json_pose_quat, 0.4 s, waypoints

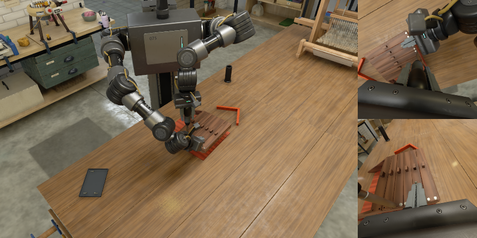R 515 92 91, -53 63 -57, 77 64 0, 2. L 483 34 215, 0 0 -100, 0 -100 0, 35. Base. Camera 1377 -139 1008, -74 11 -66, 17 98 -3
{"right": {"position": [0.515, 0.092, 0.091], "rotation": [0.423, -0.374, -0.802, -0.197], "gripper": 0.002}, "left": {"position": [0.483, 0.034, 0.215], "rotation": [0.001, -1.000, 0.000, 0.001], "gripper": 0.035}, "base": [0.000, 0.000, 0.000]}

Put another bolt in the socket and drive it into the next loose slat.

{"right": {"rotation": [0.421, -0.375, -0.803, -0.196], "gripper": 0.000}, "left": {"position": [0.482, 0.034, 0.226], "gripper": 0.025}, "base": [0.000, 0.000, 0.001]}
